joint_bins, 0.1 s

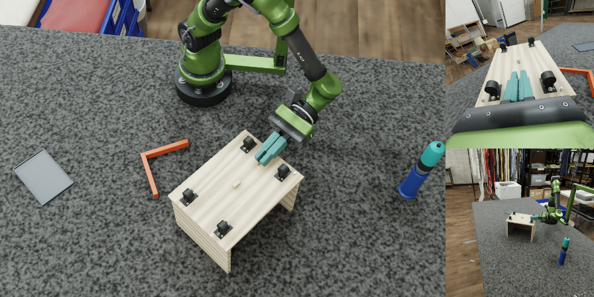R joints -46 28 18 118 -113 109 -69, 341 196 187, 76 -58 -27, -61 -79 0, 6. Camera 894 192 1108, -52 -8 -85, -13 99 -1

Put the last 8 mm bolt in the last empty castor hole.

128 127 128 128 128 128 127 0
